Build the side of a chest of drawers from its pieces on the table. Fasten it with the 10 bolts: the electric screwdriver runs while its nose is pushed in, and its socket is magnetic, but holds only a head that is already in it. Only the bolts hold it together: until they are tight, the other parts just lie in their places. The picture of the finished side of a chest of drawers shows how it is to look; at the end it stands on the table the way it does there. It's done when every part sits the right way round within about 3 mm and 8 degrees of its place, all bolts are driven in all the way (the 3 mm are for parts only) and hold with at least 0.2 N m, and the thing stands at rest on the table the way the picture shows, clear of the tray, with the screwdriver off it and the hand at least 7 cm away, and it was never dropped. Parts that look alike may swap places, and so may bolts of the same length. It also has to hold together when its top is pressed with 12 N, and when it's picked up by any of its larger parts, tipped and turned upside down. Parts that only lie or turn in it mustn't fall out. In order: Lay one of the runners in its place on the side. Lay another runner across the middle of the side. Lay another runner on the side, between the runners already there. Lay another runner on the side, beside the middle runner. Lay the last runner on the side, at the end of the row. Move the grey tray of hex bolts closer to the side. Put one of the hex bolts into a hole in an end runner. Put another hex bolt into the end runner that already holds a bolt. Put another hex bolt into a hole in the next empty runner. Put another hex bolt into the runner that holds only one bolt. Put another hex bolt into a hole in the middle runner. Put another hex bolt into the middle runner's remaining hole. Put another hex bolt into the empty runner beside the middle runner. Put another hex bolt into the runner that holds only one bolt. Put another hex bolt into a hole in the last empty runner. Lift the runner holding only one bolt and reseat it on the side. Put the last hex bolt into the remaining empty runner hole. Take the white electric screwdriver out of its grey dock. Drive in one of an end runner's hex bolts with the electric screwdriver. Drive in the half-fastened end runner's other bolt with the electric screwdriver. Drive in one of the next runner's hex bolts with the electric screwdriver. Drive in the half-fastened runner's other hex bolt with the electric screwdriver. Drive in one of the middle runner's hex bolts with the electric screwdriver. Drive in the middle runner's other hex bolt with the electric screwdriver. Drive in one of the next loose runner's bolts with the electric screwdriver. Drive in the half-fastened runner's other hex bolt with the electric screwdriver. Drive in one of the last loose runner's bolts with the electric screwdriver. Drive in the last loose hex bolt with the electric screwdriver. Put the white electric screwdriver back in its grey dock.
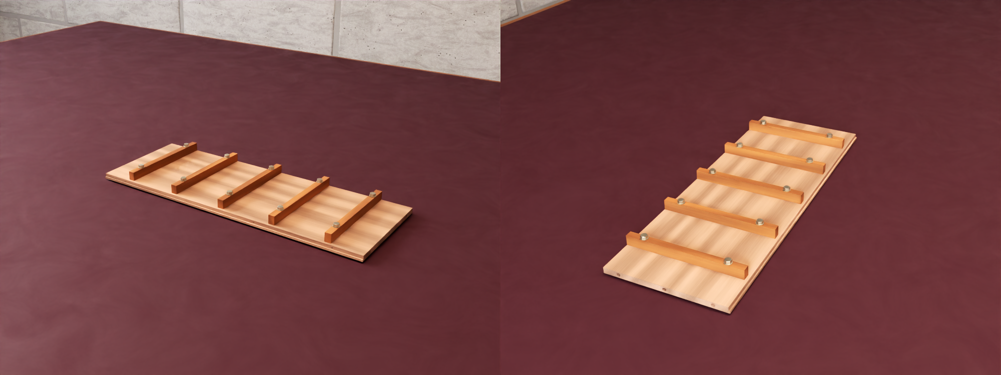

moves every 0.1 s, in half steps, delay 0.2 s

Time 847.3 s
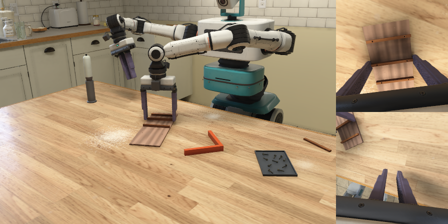C521 R455600629525594478428533561024e458549715 L487626562500600499597499477107e562546561

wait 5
L500502500
L500506500
L500506500
L500506500
hold
L500502500
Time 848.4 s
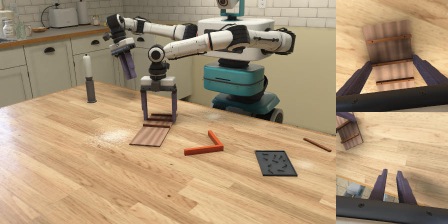C521 R455600629525594478428533561024e458549715 L487627562500600499597499477107e562546561

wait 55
L500502500500500500514
L500502500500500500510
hold
hold
hold
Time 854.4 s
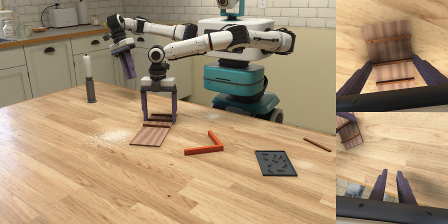C521 R455600629525594478428533561024e458549715 L487628562500600499597499477107e562547561

hold
L500496498
L500492498
L502486500
